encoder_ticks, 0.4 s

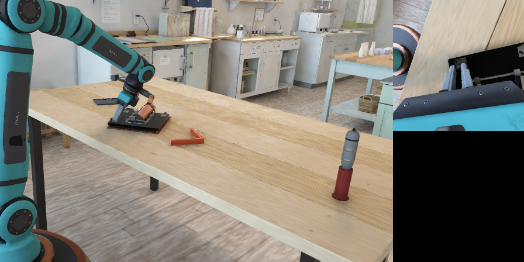R joints -8 3 115 24 75 55, 590 158 807, -24 36 -90, 84 55 0, 13. Base. Camera -366 -1097 1297, 72 62 -32, 67 -74 7
1962,2087,3355,2320,2900,2676,13,0,0,2048

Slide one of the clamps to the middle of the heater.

1927,2092,3310,2206,2922,2563,22,0,0,2048
